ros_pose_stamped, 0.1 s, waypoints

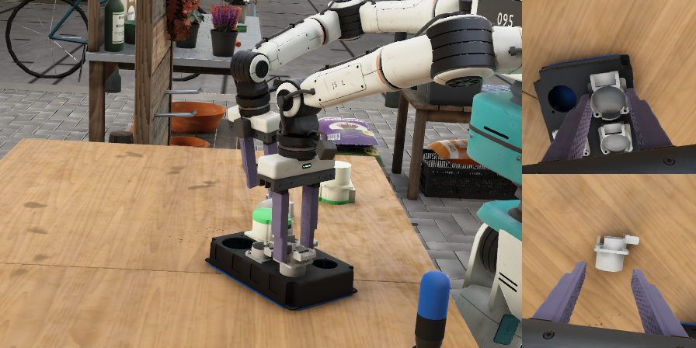R 436 -376 840, -19 -8 -98, -40 92 0, 61. L 492 4 846, -3 0 -100, 93 37 -3, 46. Base. Camera 943 1292 1363, -28 -92 -27, -96 27 6
right_pose: {position: {x: 0.4365, y: -0.3757, z: 0.8402}, orientation: {x: 0.202, y: -0.974, z: 0.020, w: 0.101}}
right_gripper: {position: 0.0608}
left_pose: {position: {x: 0.4919, y: 0.0037, z: 0.8459}, orientation: {x: -0.562, y: -0.827, z: 0.010, w: 0.013}}
left_gripper: {position: 0.0458}
base: {forward: 0.0000, left: 0.0000, turn_left: 0.000}

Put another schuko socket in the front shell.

right_pose: {position: {x: 0.4366, y: -0.3755, z: 0.8403}, orientation: {x: 0.202, y: -0.974, z: 0.020, w: 0.101}}
left_pose: {position: {x: 0.4885, y: 0.0031, z: 0.8393}, orientation: {x: -0.562, y: -0.827, z: 0.000, w: 0.004}}
left_gripper: {position: 0.0358}
base: {forward: -0.0006, left: 0.0000, turn_left: -0.001}
